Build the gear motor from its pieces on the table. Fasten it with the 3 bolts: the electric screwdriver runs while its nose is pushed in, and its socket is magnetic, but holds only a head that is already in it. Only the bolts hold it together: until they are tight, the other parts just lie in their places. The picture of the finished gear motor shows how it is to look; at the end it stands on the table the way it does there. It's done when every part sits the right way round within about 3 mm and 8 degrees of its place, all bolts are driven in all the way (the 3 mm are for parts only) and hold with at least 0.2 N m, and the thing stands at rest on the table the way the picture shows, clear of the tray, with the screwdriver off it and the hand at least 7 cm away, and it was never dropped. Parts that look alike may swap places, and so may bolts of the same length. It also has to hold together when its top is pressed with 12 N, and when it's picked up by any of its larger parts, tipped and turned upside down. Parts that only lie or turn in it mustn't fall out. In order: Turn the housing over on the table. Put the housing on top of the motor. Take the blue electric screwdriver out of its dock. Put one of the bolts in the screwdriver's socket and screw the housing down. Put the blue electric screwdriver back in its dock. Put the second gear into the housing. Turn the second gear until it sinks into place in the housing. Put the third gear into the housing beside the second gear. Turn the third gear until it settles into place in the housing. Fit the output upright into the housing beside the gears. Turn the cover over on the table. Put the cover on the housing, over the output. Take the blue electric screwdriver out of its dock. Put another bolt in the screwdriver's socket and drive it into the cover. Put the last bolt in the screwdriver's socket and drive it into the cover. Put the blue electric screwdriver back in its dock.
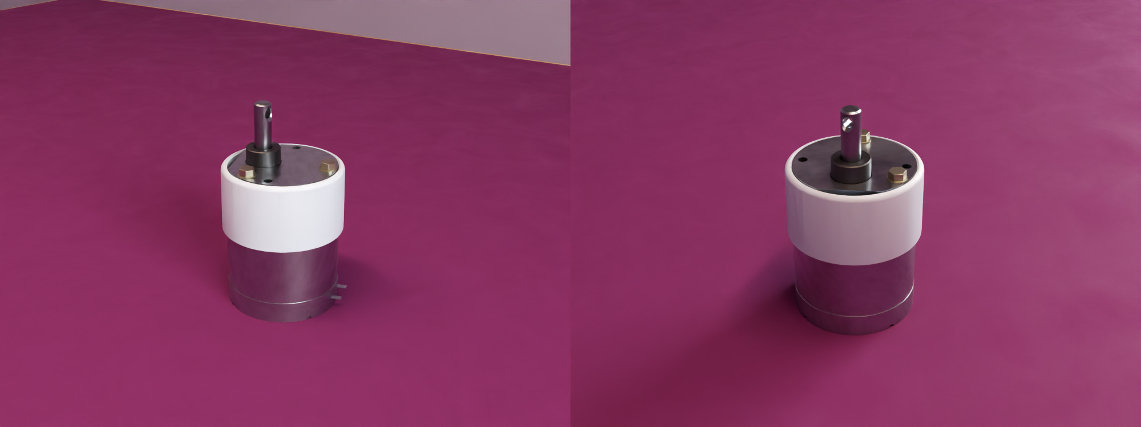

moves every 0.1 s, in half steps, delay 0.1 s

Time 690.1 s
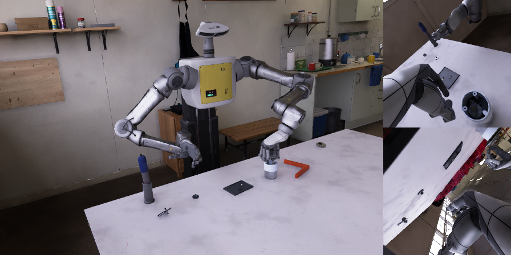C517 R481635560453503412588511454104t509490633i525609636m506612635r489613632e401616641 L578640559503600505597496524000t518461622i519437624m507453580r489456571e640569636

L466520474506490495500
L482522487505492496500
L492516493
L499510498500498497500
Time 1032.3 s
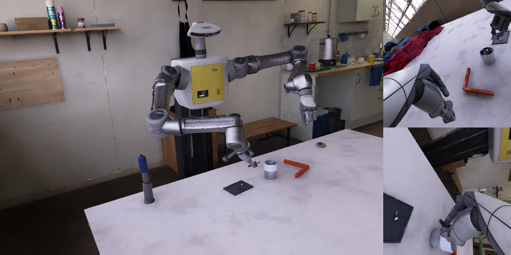C517 R561644563559580504490502599000t517543633i517562635m507549568r489546560e455589565 L636618613500600499501501600002t517463623i519436624m506453580r489457571e663540719

R503470510502560499500 L419546450499492498500
R504474512500554497500 L420546451500492500500
R506478511502550499500 L418544453500492500500e490576411
R509484511505546503500 L414544451500492500500
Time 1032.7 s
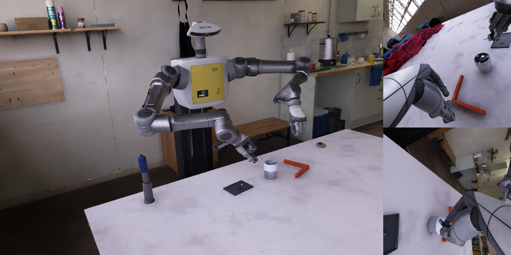C517 R562639564556581480531502595000t517543633i517562635m507549568r489546560e443586566 L619628603500600499494501600002t517463623i519436624m506453580r489457571e664557702

R513486510508542507500 L418542453499494498500
R516486510512542508500 L428538455497494500500
R517488512518544513500 L445530467e472546440
R522490511526546523500 L462520479500496500500
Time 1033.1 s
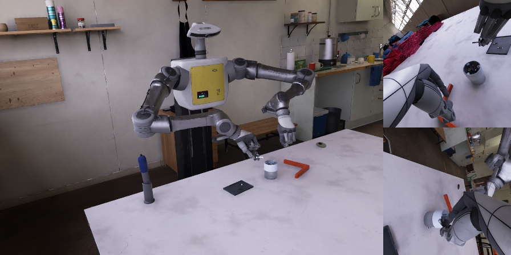C517 R564636564543585469560499580000t517543633i517562635m507549568r489546560e442588567 L603637592500600499489501599002t517463623i519436624m506453580r489457571e659572685

R529490510535550528500 L478510489
R533490509548556531500
R533490506557560529500
R529490505561560525500
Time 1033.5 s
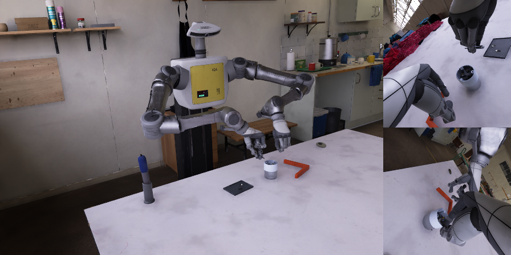C517 R569635566516597482585496553000t517543633i517562635m507549568r489546560e452590566 L598640589500600499487501599002t517463623i519436624m506453580r489457571e656576679

R527492504566560519500
R524496504568560512500
R521498504566558506500
R518500506561554500500
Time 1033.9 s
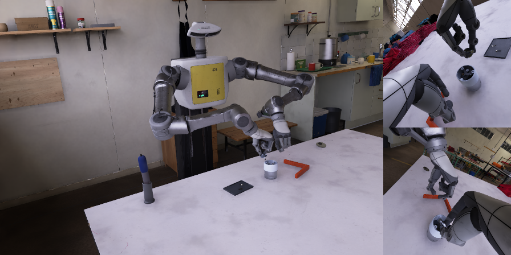C517 R574634569502597525599495510000t517543633i517561635m507549568r489546560e461593567 L598640589500600499487501599002t517463623i519436624m506453580r489457571e656576679

R515500506555548492500
R512500506548544487500
R508500504545542482500
R508502507542540479500
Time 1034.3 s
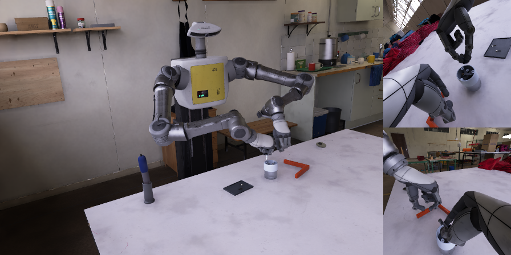C517 R579634571521579558596495473000t517543633i517561635m507549568r489546560e458602572 L598640589500600499487501599002t517463623i519436624m506453580r489457571e656576679

R506504508539538481500
R506506508536536481500
R505510509529530485500 L498498501
R503514507522522490500
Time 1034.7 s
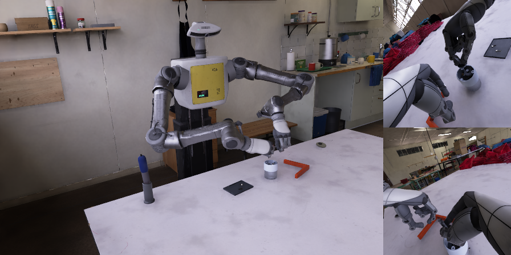C517 R582634572547556568584495446000t517543633i517561635m507549568r489546560e453614582 L598640589500600499487501599002t517463623i519436624m506453580r489457571e656576679

R504512505513512494500
R501510502506506495500
R500506503
Rt502512495
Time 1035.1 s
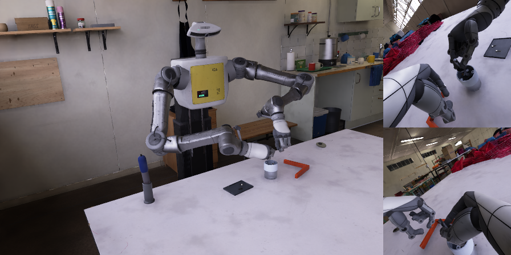C517 R583636573557545568578497437000t517543633i517561635m507549568r489546560e452621588 L598640589500600499487501599002t517463623i519436624m506453580r489457571e656576679

hold
Rt502512496
Rt502512496
Rt502512496
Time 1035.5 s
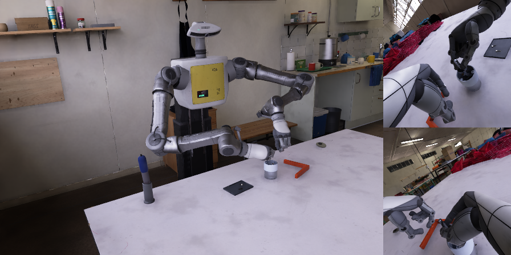C517 R583637573558545568577497437000t517543633i517561635m507549568r489546560e452621588 L598640589500600499487501599002t517463623i519436624m506453580r489457571e656576679

hold
Rt502513495
Rt502513495
Rt502513495
Rt502513495
Rt502512496
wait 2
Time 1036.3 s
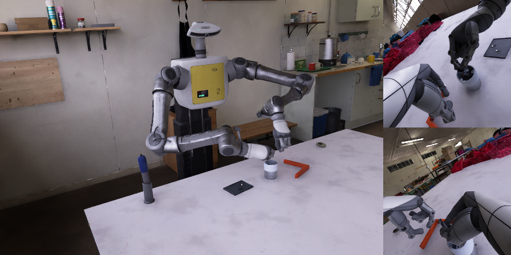C517 R583637573558545568577497437000t517543633i517561635m507549568r489546560e452621588 L598640589500600499487501599002t517463623i519436624m506453580r489457571e656576679

Rt502513495
Rt502513495
Rt502513495
Rt502512495
Rt502512495
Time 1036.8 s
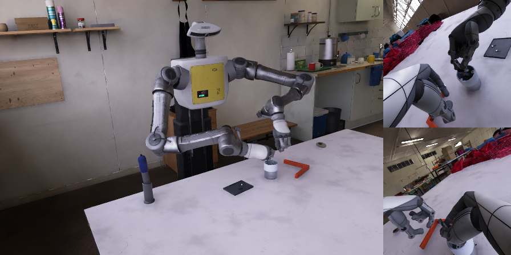C517 R583637573558545568577497437000t517543633i517561635m507549568r489546560e452621588 L598640589500600499487501599002t517463623i519436624m506453580r489457571e656576679

Rt502512495
Rt502512496
Rt502512496
Rt502512496
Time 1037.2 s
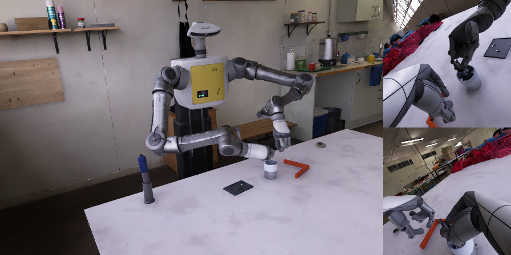C517 R583637573558545568577497437000t517543633i517561635m507549568r489546560e452621588 L598640589500600499487501599002t517463623i519436624m506453580r489457571e656576679

Rt502513496
Rt502513495
Rt502513495
Rt502513495
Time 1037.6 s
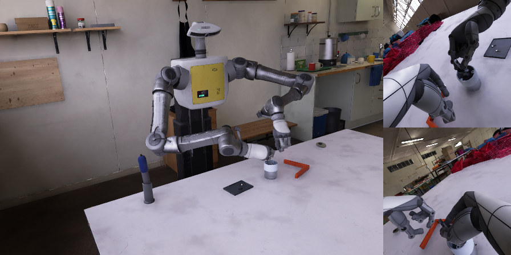C517 R583637573558545568577497437000t517543633i517561635m507549568r489546560e452621588 L598640589500600499487501599002t517463623i519436624m506453580r489457571e656576679

Rt502512495
Rt502512495
Rt502512495
Rt502512496
Rt502512496
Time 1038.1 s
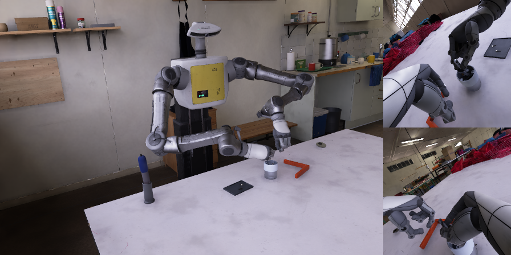C517 R583637573558545568577497437000t517543633i517561635m507549568r489546560e452621588 L598640589500600499487501599002t517463623i519436624m506453580r489457571e656576679

Rt501512496
Rt502513495
Rt502513495
Rt502513495
Rt501512495
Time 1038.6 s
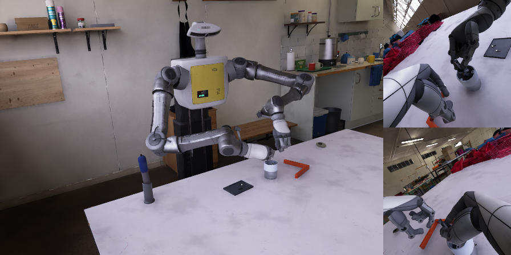C517 R583637573558545568577497437000t517543633i517561635m507549568r489546560e452621588 L598640589500600499487501599002t517463623i519436624m506453580r489457571e656576679

Rt501512495
Rt501512495
Rt501512496
Rt501512496
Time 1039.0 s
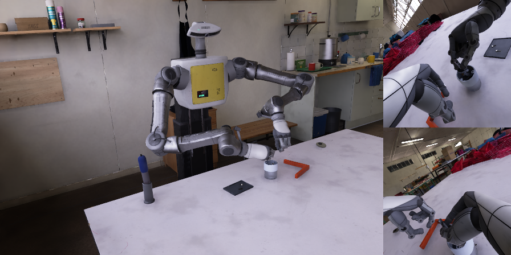C517 R583637573558545568577497437000t517543632i517561635m507549568r489546560e452621588 L598640589500600499487501599002t517463623i519436624m506453580r489457571e656576679

Rt501512496
Rt501513496
Rt501513495
Rt501513495
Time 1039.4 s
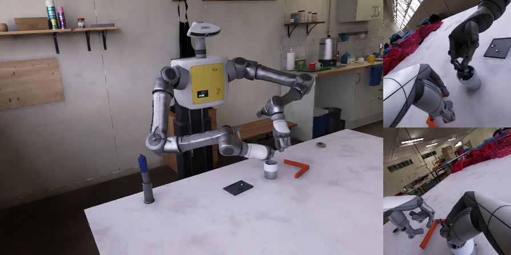C517 R583637573558545568577497437000t517542633i517561635m507549568r489546560e452621588 L598640589500600499487501599002t517463623i519436624m506453580r489457571e656576679

Rt501513495
Rt501512495
Rt501512495
Rt501512495
Rt501512496
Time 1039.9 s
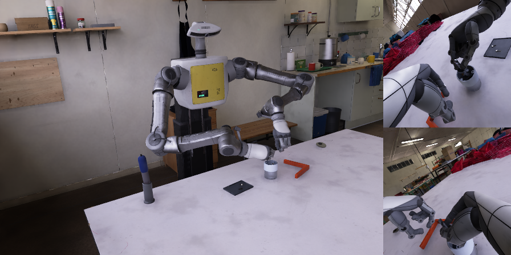C517 R583637573558545568577497437000t517543633i517561635m507549568r489546560e452621588 L598640589500600499487501599002t517463623i519436624m506453580r489457571e656576679

Rt501512496
Rt501512496
R497500503500504500500t501513495
R497504505500508500500t501513495
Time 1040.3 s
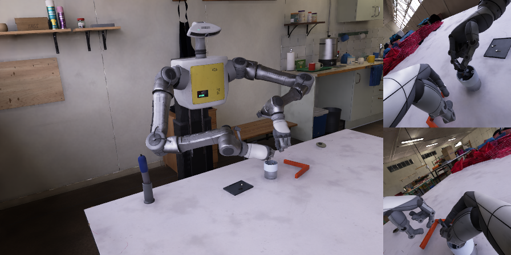C517 R583637573558545568577497437000t517542633i517561635m507549568r489546560e452621588 L598640589500600499487501599002t517463623i519436624m506453580r489457571e656576679

R496508508500512497500t501513495
R496510508501512494500t501513495
R497512505502508496500t501512495
R498514504t501512495
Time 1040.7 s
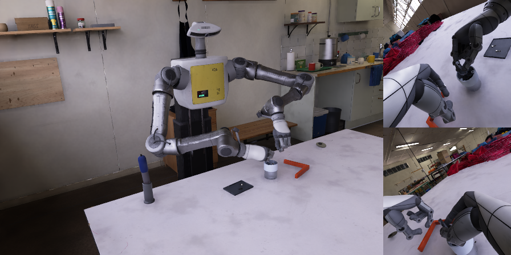C517 R583639574564543564572496431000t517543633i517561635m507549568r489546560e450625593 L598640589500600499487501599002t517463623i519436624m506453580r489457571e656576679

R500516503502502499500t501512496
R500516503t501512496
R498514501502500499500t501512496
R497512500t501513495
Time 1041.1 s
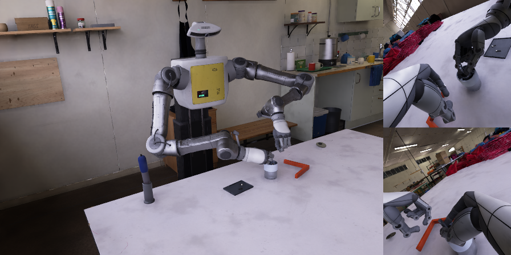C517 R583642574565542564571496430000t517542633i517561635m507549568r489546560e450627595 L598640589500600499487501599002t517463623i519436624m506453580r489457571e656576679

R497508500498500501500t501513495
R498504501494500502500t501513495
R501502504493500503500t501513495
R502500506491500505500t501513495
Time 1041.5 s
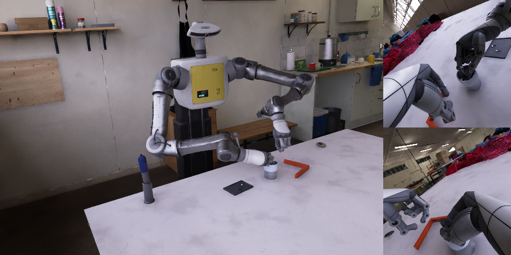C517 R583644574564544563572495430000t517543633i517561635m507549568r489546560e450627595 L598640589500600499487501599002t517463623i519436624m506453580r489457571e656576679

R501498504493500503500t501512495
Rt501512496
Rt501512496
Rt501512496
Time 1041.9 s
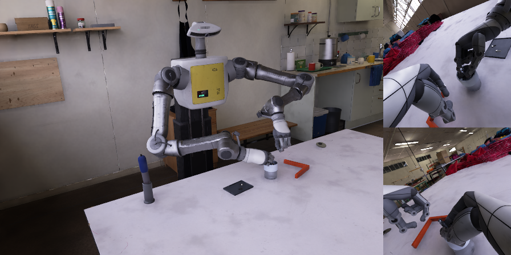C517 R583644574563548561572494430000t517542633i517561635m507549568r489546560e451627596 L598640589500600499487501599002t517463623i519436624m506453580r489457571e656576679

Rt501513495
Rt501513495
Rt501513495
Rt501512495
Rt501512495
Rt501512495
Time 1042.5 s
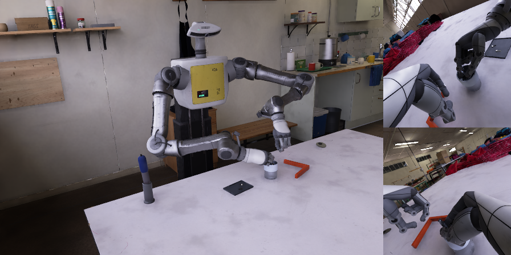C517 R583645574563548561572494430000t517543633i517561635m507549568r489546560e451627596 L598640589500600499487501599002t517463623i519436624m506453580r489457571e656576679

Rt501512496
Rt501512496
Rt501512496
Rt501513496
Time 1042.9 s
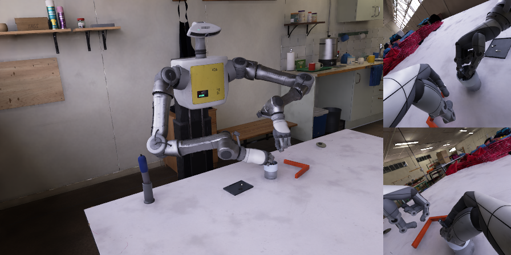C517 R583644574563548561572494430000t517542633i517561635m507549568r489546560e451627596 L598640589500600499487501599002t517463623i519436624m506453580r489457571e656576679

Rt501513495
Rt501513495
Rt501513495
Rt501512495i503485494
Rt501512495
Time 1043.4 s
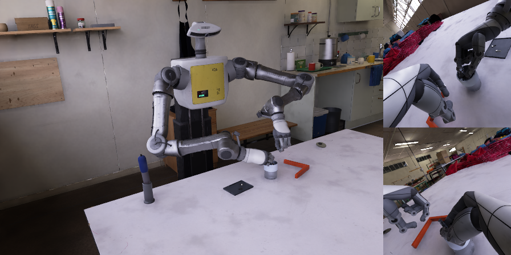C517 R583645574563548561572494430000t517543633i517561635m507549568r489546560e451627596 L598640589500600499487501599002t517463623i519436624m506453580r489457571e656576679

Rt501512495
Rt501513496
Rt501513496
Rt501513496
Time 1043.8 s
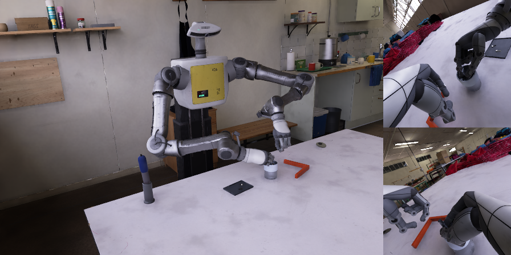C517 R583645574563548561572494430000t517542633i518561635m507549568r489546560e451627596 L598640589500600499487501599002t517463623i519436624m506453580r489457571e656576679

Rt501513495i501486495
Rt501513495
Rt502513495i502486495
Rt502513495
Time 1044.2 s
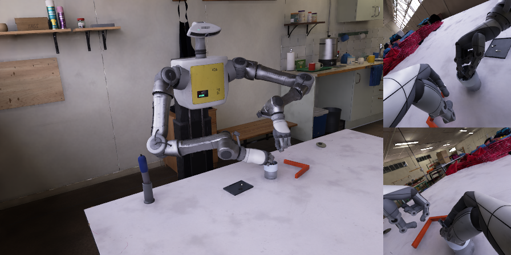C517 R583644574563548561572494430000t517543633i517561635m507549568r489546560e451627596 L598640589500600499487501599002t517463623i519436624m506453580r489457571e656576679

Rt501513495
Rt501513495
Rt501512495
Rt501512495
Rt501512495
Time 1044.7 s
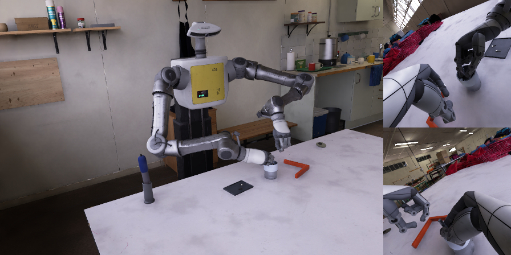C517 R583644574563548561572494430000t517543633i518561635m507549568r489546560e451627596 L598640589500600499487501599002t517463623i519436624m506453580r489457571e656576679

Rt501513495
Rt501513495
Rt502513495
Rt502513495
Rt502513495
Rt502513495
Rt502513495
Rt502513495
Rt502513495
Rt502513495
Rt502513495
Rt502513495
Rt502513495
Rt502513495
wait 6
R498498501500502500500
R497500503500508500500
R498502504500510500500
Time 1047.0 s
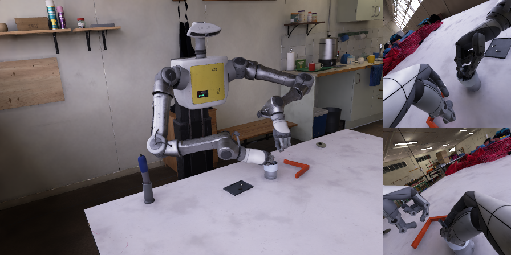C517 R583645574564548560571494430000t517543633i518561635m507549568r489546560e451628596 L598640589500600499487501599002t517463623i519436624m506453580r489457571e656576679

R498502504
R500502503
hold
hold
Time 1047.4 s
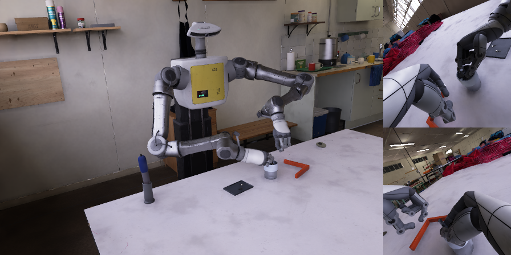C517 R583645574566548558568494427000t517543633i518561635m507549568r489546560e451630599 L598640589500600499487501599002t517463623i519436624m506453580r489457571e656576679

R500496503
hold
hold
R497498503
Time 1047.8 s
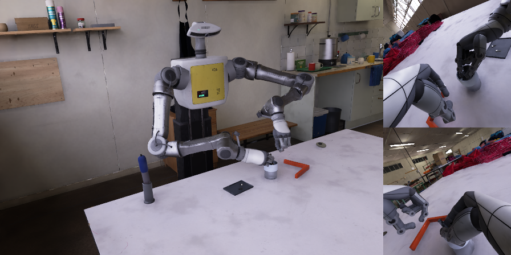C517 R583645574566548558568494427000t517543633i518561635m507549568r489546560e451630599 L598640589500600499487501599002t517463623i519436624m506453580r489457571e656576679

R496500501
hold
hold
R500498500
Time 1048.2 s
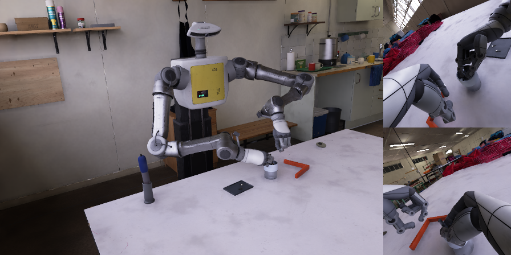C517 R583645574566548558568494427000t517543633i518561635m507549568r489546560e451630599 L598640589500600499487501599002t517463623i519436624m506453580r489457571e656576679

hold
R500498500
hold
hold
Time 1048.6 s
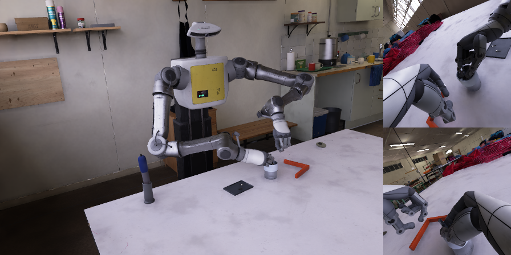C517 R583646574566548558568494427000t517543633i518561635m507549568r489546560e451630599 L598640589500600499487501599002t517463623i519436624m506453580r489457571e656576679

R498498504
hold
R497498503
hold
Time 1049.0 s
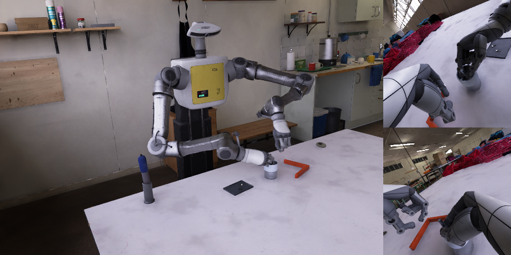C517 R583646574566548558568494427000t517543633i518561635m507549568r489546560e451630599 L598640589500600499487501599002t517463623i519436624m506453580r489457571e656576679

R497498500
hold
R499498498t503512496
R500498500
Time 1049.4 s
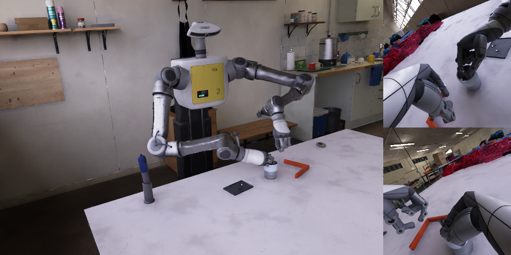C517 R583646574566548558568494427000t517543633i518561635m507549568r489546560e451630599 L598640589500600499487501599002t517463623i519436624m506453580r489457571e656576679

R501498502
R501498504
R499498506
hold
